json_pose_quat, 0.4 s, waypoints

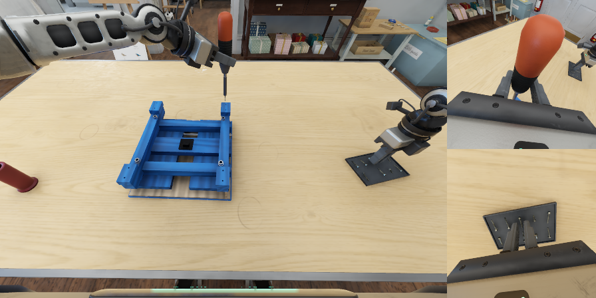R 414 -467 26, 0 0 -100, 27 -96 0, 12. L 607 -9 233, 43 -75 -50, -87 -50 1, 36. Base. Head 0 52. Camera 115 0 457, 61 0 -79, 0 -100 0
{"right": {"position": [0.414, -0.467, 0.026], "rotation": [0.000, 0.991, 0.135, 0.000], "gripper": 0.012}, "left": {"position": [0.607, -0.009, 0.233], "rotation": [0.254, 0.750, -0.431, 0.434], "gripper": 0.036}, "base": [0.000, 0.000, 0.000], "head": [0.001, 0.909]}

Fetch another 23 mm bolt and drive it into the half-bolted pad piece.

{"right": {"position": [0.414, -0.465, 0.023]}, "left": {"position": [0.602, -0.010, 0.233], "rotation": [0.254, 0.749, -0.431, 0.434], "gripper": 0.026}}
